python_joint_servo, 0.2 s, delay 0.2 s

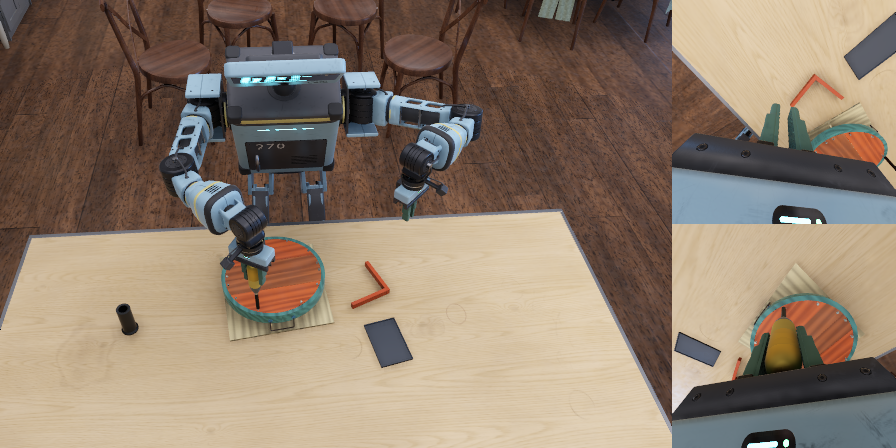R joints 121 13 -83 56 -91 98 -106, 637 -106 223, 0 1 -100, -50 -87 -1, 35. L joints 132 64 -90 110 100 -100 -88, 462 339 256, 0 0 -100, 71 -71 0, 13. Torso joints 393. Base. Camera 1692 -20 1495, -69 8 -71, 10 100 3
right.servo_j([2.114, 0.221, -1.442, 0.984, -1.595, 1.716, -1.857])
right.gripper.move(0.035)
left.servo_j([2.304, 1.120, -1.569, 1.920, 1.745, -1.743, -1.542])
left.gripper.move(0.013)
torso.move(0.393)
base.move(0.000, 0.000, 0.000)

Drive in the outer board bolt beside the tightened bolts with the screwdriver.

right.servo_j([2.112, 0.228, -1.442, 0.998, -1.595, 1.716, -1.852])
right.gripper.move(0.020)
left.servo_j([2.304, 1.121, -1.569, 1.921, 1.745, -1.743, -1.541])
